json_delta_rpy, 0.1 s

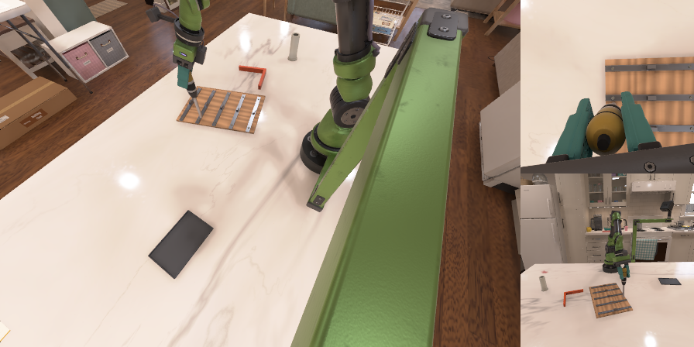R 475 82 179, 37 18 -91, 43 -90 -1, 33. Camera 12 442 530, 24 -44 -87, -88 -48 0

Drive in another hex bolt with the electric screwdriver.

{"arm": {"position": {"x": 3.1, "y": 1.7, "z": -1.5}, "grip": 0.24}}
